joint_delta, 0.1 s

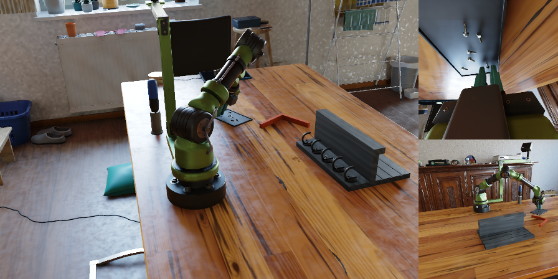R joints -34 57 42 83 -26 41 116, 195 524 781, -24 40 -89, -85 -52 0, 13. Camera -171 -1057 1447, 18 88 -44, 97 -22 -4

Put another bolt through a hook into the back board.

R500500500500500500500487
